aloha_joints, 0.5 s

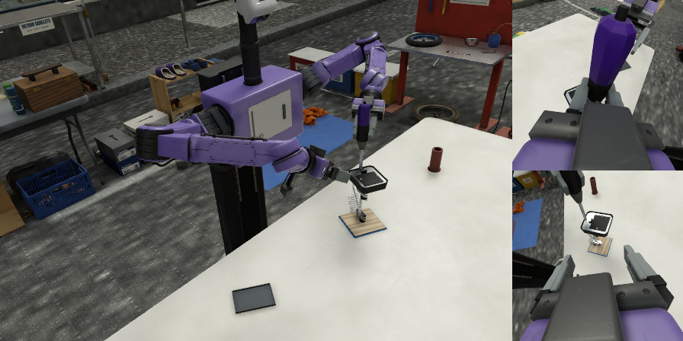R joints 133 57 52 104 -3 -67 -50, 490 -123 1072, 0 79 -61, 100 0 0, 94. L joints 140 68 51 133 -51 -25 -10, 455 72 1088, 40 -81 -43, -90 -45 1, 34. Torso joints 693. Base. Camera 1079 -856 1700, -65 52 -55, 67 74 -9
[2.448, 1.192, 0.889, 2.313, -0.883, -0.434, -0.178, 0.36, 2.330, 0.988, 0.904, 1.819, -0.049, -1.161, -0.869, 1.00, 0.693, 0.000, 0.000, 0.000]

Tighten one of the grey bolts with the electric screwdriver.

[2.442, 1.197, 0.886, 2.318, -0.886, -0.427, -0.186, 0.26, 2.329, 0.987, 0.904, 1.817, -0.048, -1.162, -0.868, 1.00, 0.693, 0.000, 0.000, 0.000]
